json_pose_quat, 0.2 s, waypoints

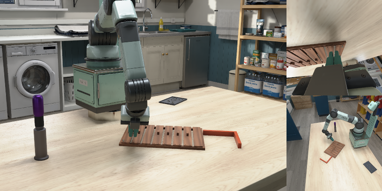R 378 -137 815, -49 28 -82, -55 -83 5, 6. Camera 1345 -840 1243, -77 59 -24, 61 79 1
{"arm": {"position": [0.378, -0.137, 0.815], "rotation": [0.063, -0.912, 0.283, 0.291], "gripper": 0.006}}

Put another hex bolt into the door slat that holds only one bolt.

{"arm": {"position": [0.371, -0.152, 0.805], "rotation": [0.084, -0.912, 0.281, 0.288], "gripper": 0.000}}
